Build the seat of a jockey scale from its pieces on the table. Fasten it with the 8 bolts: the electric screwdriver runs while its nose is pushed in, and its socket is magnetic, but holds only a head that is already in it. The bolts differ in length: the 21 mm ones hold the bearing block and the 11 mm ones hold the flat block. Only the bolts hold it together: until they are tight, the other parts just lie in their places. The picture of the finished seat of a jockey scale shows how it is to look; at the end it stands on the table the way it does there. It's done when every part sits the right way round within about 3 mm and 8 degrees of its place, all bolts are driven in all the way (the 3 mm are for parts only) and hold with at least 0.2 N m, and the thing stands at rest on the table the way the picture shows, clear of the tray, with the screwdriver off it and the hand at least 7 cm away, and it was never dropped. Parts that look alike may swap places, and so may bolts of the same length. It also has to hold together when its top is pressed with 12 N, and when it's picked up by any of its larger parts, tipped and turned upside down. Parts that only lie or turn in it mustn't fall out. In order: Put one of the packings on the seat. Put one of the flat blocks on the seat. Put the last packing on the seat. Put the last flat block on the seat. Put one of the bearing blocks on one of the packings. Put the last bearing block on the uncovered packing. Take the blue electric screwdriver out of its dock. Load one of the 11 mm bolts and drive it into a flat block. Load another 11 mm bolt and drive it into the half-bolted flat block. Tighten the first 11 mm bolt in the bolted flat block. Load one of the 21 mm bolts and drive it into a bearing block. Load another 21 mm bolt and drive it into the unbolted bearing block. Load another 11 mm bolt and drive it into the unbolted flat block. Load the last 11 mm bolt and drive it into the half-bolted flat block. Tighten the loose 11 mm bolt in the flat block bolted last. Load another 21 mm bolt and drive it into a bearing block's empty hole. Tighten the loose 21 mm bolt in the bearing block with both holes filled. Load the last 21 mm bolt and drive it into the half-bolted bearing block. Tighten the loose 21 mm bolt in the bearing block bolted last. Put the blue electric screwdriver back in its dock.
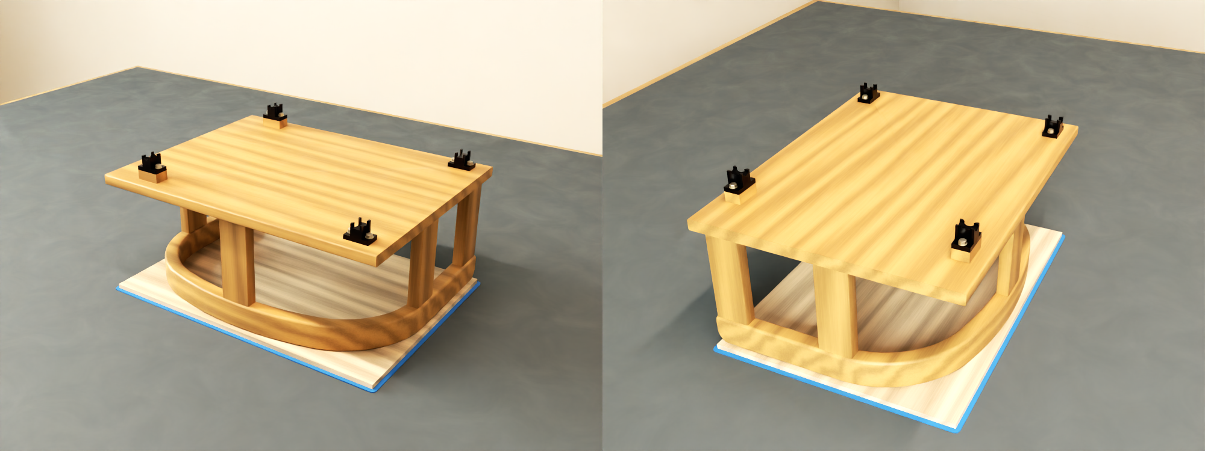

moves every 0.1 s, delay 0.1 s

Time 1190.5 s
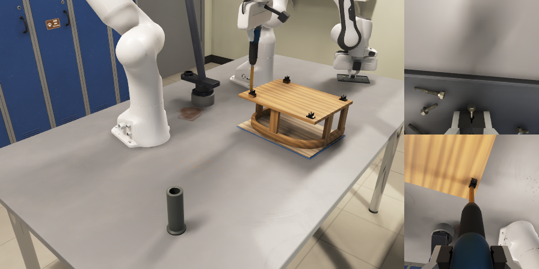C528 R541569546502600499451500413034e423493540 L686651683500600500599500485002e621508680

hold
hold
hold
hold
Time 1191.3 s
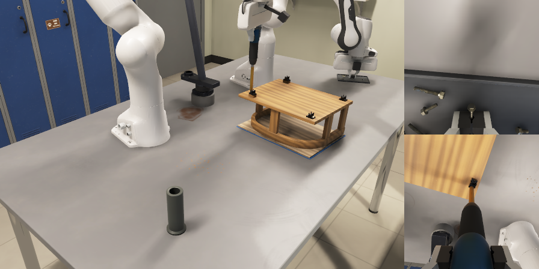C528 R541569546502600499451500413034e423493540 L686651683500600500599500485002e621508680

hold
hold
hold
hold
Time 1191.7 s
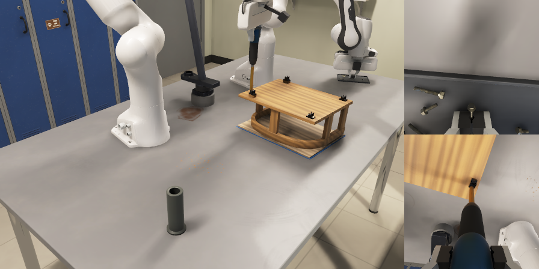C528 R541569546502600498451499413034e423493540 L686651683500600500599500485002e621508680

R499503500
R499502500
R499500500
R500500500
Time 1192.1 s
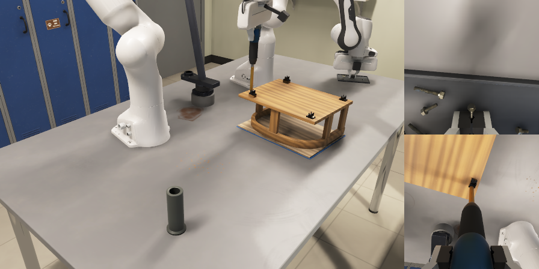C528 R541569546502600498451499413034e422493540 L686651683500600500599500485002e621508680

hold
R500503500
hold
R500504500
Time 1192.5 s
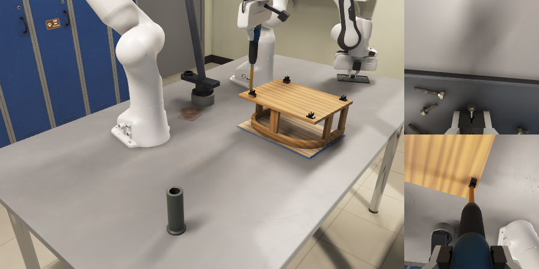C528 R541569546501600499451499413034e423493540 L686651683500600500599500485002e621508680

R500505501
R500506500
hold
R499505500
